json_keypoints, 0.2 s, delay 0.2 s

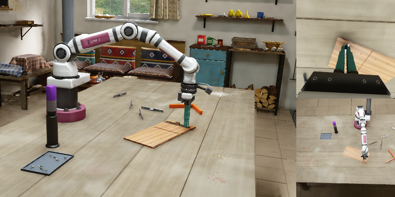R 530 52 784, -1 1 -100, -5 -100 -1, 5. Camera 752 -1339 1242, -26 93 -25, 96 28 4
{"arm": {"points": [530.8, 51.1, 903.9, 530.8, 64.6, 784.0, 529.4, 40.0, 783.7]}}

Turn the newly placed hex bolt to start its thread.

{"arm": {"points": [530.7, 51.5, 902.7, 531.3, 74.2, 783.0, 529.0, 31.6, 782.5]}}
